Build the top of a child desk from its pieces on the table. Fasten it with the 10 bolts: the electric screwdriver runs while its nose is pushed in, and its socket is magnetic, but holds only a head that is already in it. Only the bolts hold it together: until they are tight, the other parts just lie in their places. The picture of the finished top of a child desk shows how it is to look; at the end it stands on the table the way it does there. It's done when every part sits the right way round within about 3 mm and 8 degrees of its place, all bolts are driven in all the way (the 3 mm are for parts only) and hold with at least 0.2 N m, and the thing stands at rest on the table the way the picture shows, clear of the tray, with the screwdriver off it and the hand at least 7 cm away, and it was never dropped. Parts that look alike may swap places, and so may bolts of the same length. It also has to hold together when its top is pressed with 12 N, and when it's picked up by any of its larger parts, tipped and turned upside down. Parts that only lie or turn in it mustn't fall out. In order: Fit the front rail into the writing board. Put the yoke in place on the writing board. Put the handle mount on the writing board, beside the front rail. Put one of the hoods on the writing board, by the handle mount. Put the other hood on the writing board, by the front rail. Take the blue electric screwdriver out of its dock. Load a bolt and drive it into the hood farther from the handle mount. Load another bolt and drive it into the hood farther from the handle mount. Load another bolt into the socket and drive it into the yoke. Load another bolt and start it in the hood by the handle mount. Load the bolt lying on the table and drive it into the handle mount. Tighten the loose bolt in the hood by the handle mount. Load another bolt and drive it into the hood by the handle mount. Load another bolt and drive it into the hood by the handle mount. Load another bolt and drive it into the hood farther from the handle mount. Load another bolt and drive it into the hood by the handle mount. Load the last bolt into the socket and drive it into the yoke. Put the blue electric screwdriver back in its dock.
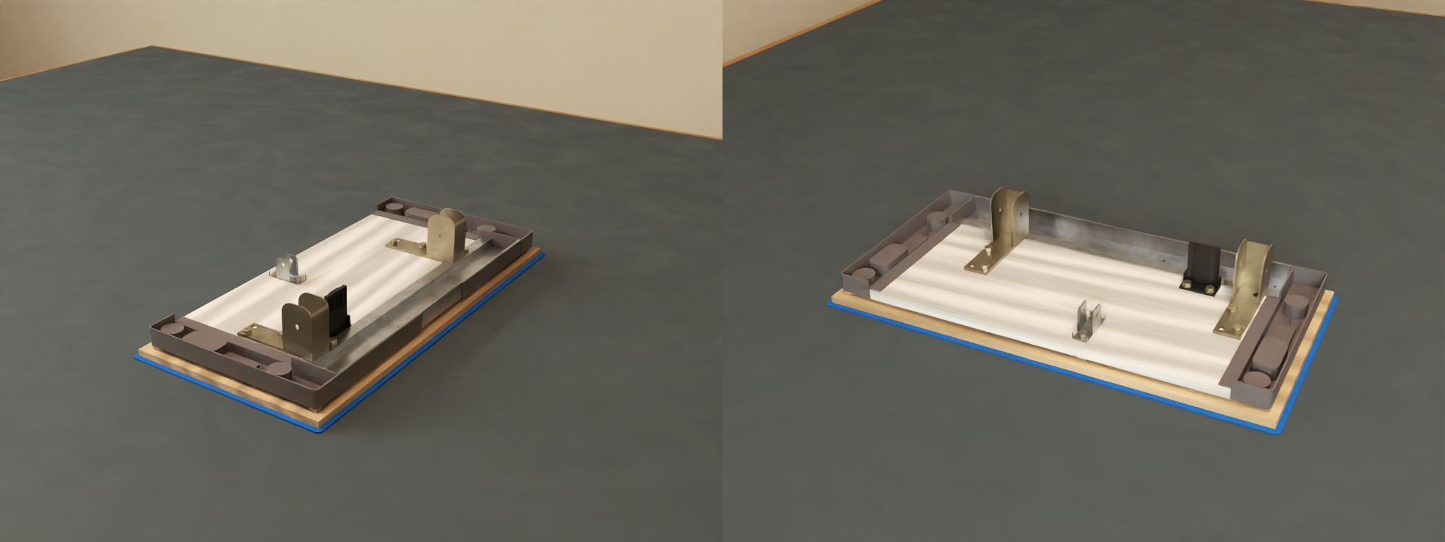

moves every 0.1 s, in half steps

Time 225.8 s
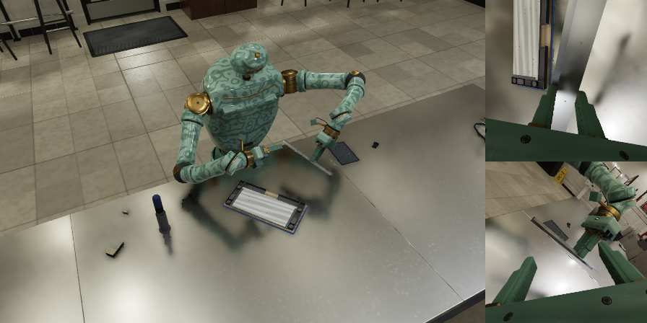C543 R525747523579523557548419465071e428775521 L565767527450580466550558564027e621721611

R513474501491490485500 L457448502470492546500
R510480502492492488473 L457448502471490544500
R508478501492492488500 L458448505471492544500e515534544
R511476501491490485489 L457448507470492546500
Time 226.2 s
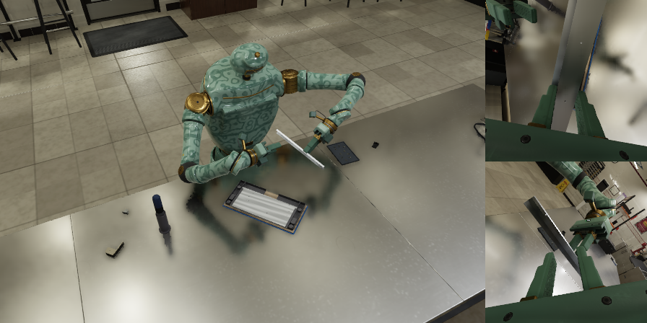C543 R527742523577519561543414473029e434774520 L557757527434555450527580553027e625729620

R513474501488488483500 L459448508470492546500
R514474502490488484500 L462450507470492546500
R511478501492490488500 L463448509470492546500
R506484501493494490500 L465448510471492544500
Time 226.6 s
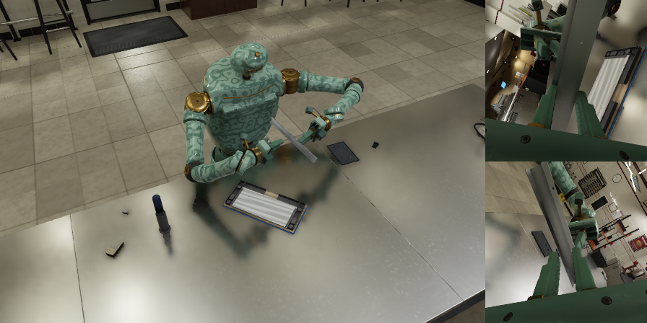C543 R530737523573515566535408483018e441772519 L548745529425519437494594535027e626739626

L468454507474492539500
R499496502 L474460504478492534500
L481470502484494526500
L489482504490496517500
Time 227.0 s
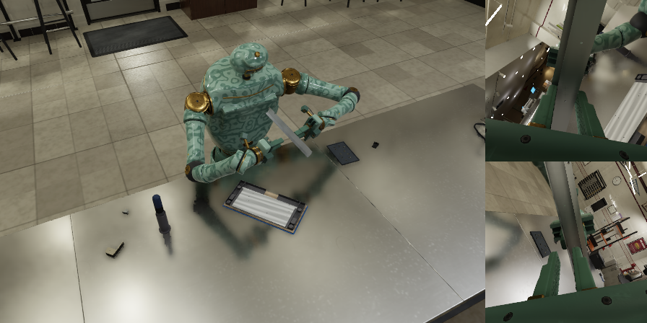C543 R530736523573515566533407484018e442772519 L543736530427489432469593518027e624753626

hold
L497498501
hold
hold
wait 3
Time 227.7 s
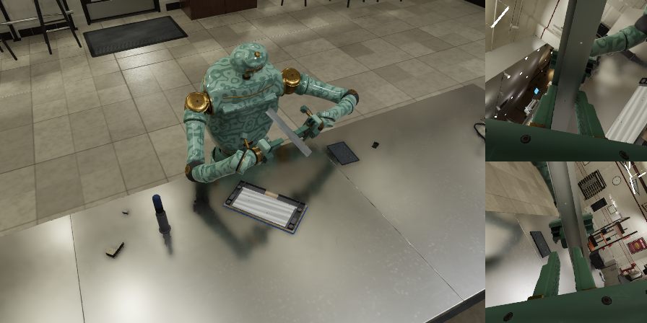C543 R530736523573515566533407484018e442772519 L543736530428486432467593517027e624756626

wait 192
R501498503
R505498513
R509496524
R513496534
